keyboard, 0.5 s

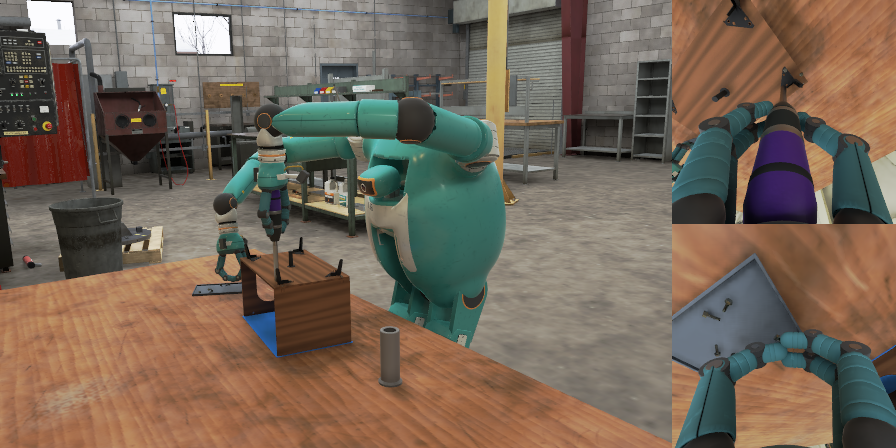R -319 528 1745, 10 96 -25, 91 -19 -36, 0, tips 0 -5 128, 12 5 129, -12 4 129. L -146 276 1316, -3 100 0, -32 0 -95, 21, tips 0 19 144, 12 -20 146, -12 -18 146. Base. Camera 1319, -1 20 98, 100 3 0

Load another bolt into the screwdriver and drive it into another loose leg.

R> d15 r60 s10 k11 q20 j3 L> f1 x15
